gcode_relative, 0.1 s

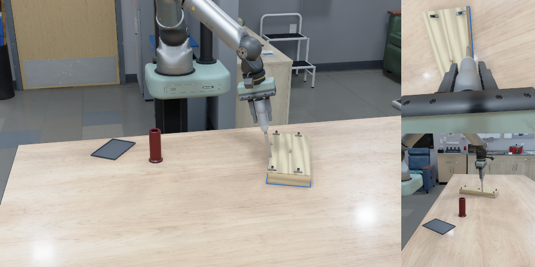R 586 199 178, 7 21 -97, -35 -91 -23, 35. Base. Camera 2039 -275 771, -90 17 -39, 19 98 0

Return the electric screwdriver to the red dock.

G91 G1 X-2.8 Y-9.3 Z-2.7 A3.6 B-1.4 C-0.1 S25.5
